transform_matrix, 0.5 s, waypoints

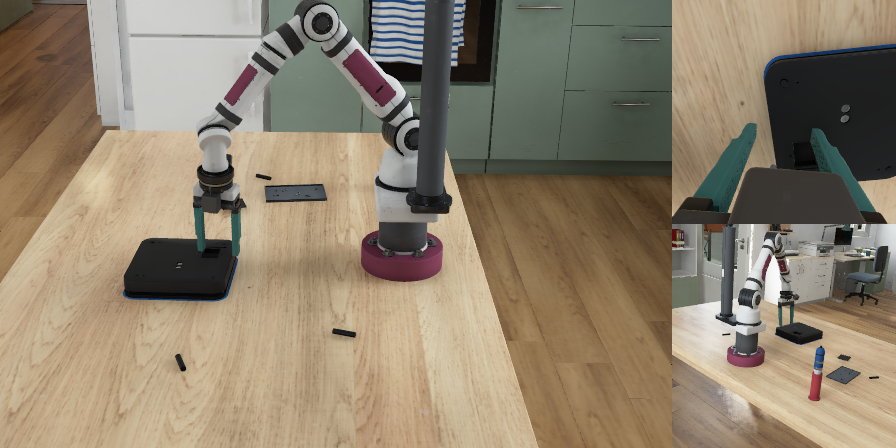R 370 100 82, 1 -11 -99, 98 -22 4, 60. Camera 144 1802 893, 0 -91 -41, -100 0 1
matrix: 0.220 0.975 0.015 0.370 0.970 -0.217 -0.109 0.100 -0.103 0.038 -0.994 0.082; gripper: 0.060

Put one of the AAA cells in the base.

matrix: 0.697 0.713 0.081 0.386 0.716 -0.698 -0.019 0.263 0.043 0.072 -0.997 0.074
